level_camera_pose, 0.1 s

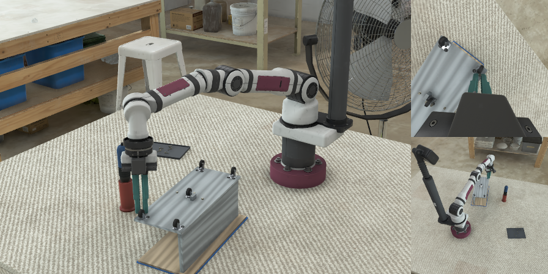R -177 744 1260, -1 99 -15, -100 -2 -6, 6. Camera 887, -1 41 91, 100 3 0
R456686565499599485400498494006

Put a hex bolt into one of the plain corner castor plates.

R456687565499599485400498494004
